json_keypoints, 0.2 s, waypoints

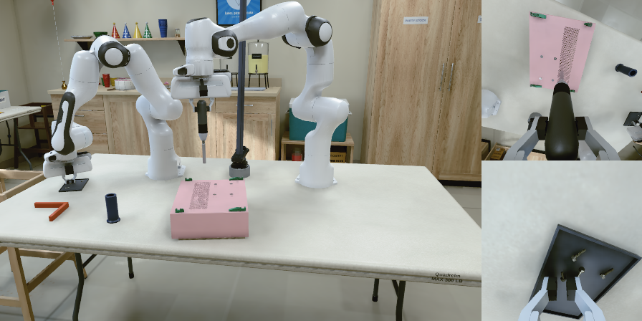R 242 -738 21, 0 0 -100, -64 77 0, 11. L 479 -40 402, 2 1 -100, 35 -94 -1, 32. Camera 1748 316 617, -94 -17 -29, -17 99 -1
{"right": {"points": [241.3, -738.6, 140.9, 251.7, -750.4, 20.9, 231.7, -726.5, 20.9]}, "left": {"points": [476.6, -41.7, 522.2, 488.4, -64.4, 402.1, 470.4, -15.4, 402.4]}}

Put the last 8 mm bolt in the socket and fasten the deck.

{"right": {"points": [238.2, -741.7, 148.9, 249.4, -754.5, 28.9, 227.5, -728.4, 28.9]}, "left": {"points": [476.6, -41.7, 523.3, 483.0, -49.5, 403.3, 475.9, -30.4, 403.4]}}
